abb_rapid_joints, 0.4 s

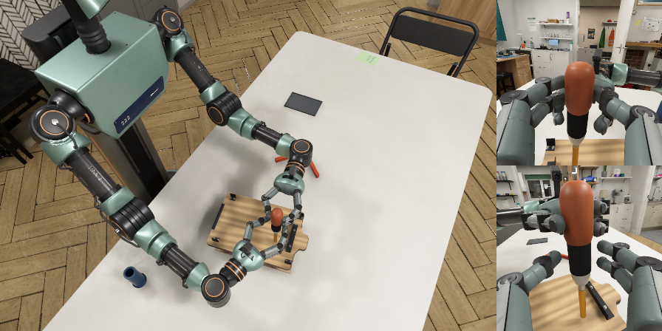R joints 43 10 48 96 -86 1, 667 -108 217, 19 98 -3, 98 -19 1, 44, tips 0 -31 146, 12 30 147, -12 30 147. L joints 45 -11 49 84 -74 3, 668 -97 260, 15 -99 4, -99 -15 0, 27, tips 0 22 144, 12 -22 146, -12 -22 146. Torso joints 671. Base. Camera 831 -444 1088, -32 46 -83, 86 51 -5
T_ROB_R: MoveAbsJ [42.6,10.4,48.3,96.1,-85.9,0.6], vmax, fine, tool0;
T_ROB_R: g_MoveTo 43.7;
T_ROB_R: Set_thumb [0.0,-31.0,145.7];
T_ROB_R: Set_index [11.5,29.8,147.0];
T_ROB_R: Set_middle [-11.5,29.8,146.8];
T_ROB_L: MoveAbsJ [45.1,-10.8,48.7,83.8,-73.9,3.4], vmax, fine, tool0;
T_ROB_L: g_MoveTo 26.8;
T_ROB_L: Set_thumb [0.0,22.1,144.5];
T_ROB_L: Set_index [11.5,-21.9,145.8];
T_ROB_L: Set_middle [-11.5,-21.8,146.0];
Set_torso [671.2];
Set_base [0.0,0.0,0.0];

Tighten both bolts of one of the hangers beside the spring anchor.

T_ROB_R: MoveAbsJ [42.6,10.4,48.3,96.1,-85.9,0.7], vmax, fine, tool0;
T_ROB_R: g_MoveTo 43.8;
T_ROB_R: Set_thumb [0.0,-31.0,145.8];
T_ROB_R: Set_index [11.5,29.9,146.9];
T_ROB_R: Set_middle [-11.5,29.9,146.8];
T_ROB_L: MoveAbsJ [45.0,-10.8,48.9,83.7,-73.9,3.5], vmax, fine, tool0;
T_ROB_L: g_MoveTo 11.9;
T_ROB_L: Set_thumb [0.0,-9.7,128.5];
T_ROB_L: Set_index [11.5,3.9,135.0];
T_ROB_L: Set_middle [-11.5,4.1,135.1];
Set_base [0.0,0.1,0.0];
